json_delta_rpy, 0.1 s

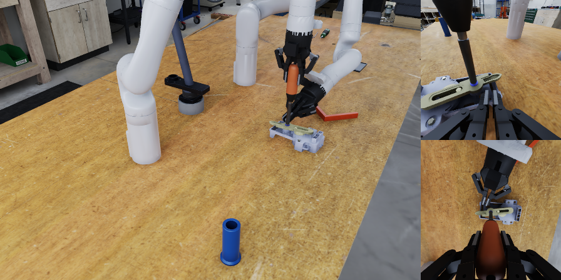R 391 16 224, 0 0 -100, 100 0 0, 34. L 376 65 51, -32 -83 -46, -93 36 1, 6. Camera 752 -1003 692, -46 69 -56, 84 55 -1

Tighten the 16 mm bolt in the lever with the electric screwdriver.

{"right": {"grip": 0.29}, "left": {"grip": 0.09}}
